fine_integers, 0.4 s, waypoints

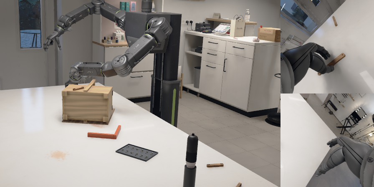R 519 -382 271, 0 0 -100, 99 17 0, 81, tips 13 -11 103, 20 89 104, 5 89 105, -8 34 56, -18 33 51. L 470 -128 28, 0 0 -100, -8 100 0, 29, tips 12 -19 105, 20 -60 105, 5 -60 105, -8 -34 55, -18 -33 50. Base. Camera 1152 1934 622, -47 -84 -26, -88 48 4
51904,-38151,27122,-20230,-24001,-53,8060,1266,-1057,10323,1986,8893,10430,526,8946,10526,-836,3407,5561,-1818,3274,5059,47025,-12823,2849,-1293,31379,22,2917,1228,-1865,10471,1970,-6042,10525,541,-6044,10543,-842,-3367,5518,-1775,-3335,4953,0,0,0

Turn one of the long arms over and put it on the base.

51940,-38174,27098,-20231,-23999,-48,8060,1253,-1027,10332,1992,8895,10429,531,8948,10526,-836,3333,5638,-1810,3273,5055,46367,-12839,1075,-1246,31396,20,2927,1249,-1912,10474,1967,-6048,10523,539,-6062,10548,-849,-3392,5512,-1756,-3329,4961,-9,-4,1
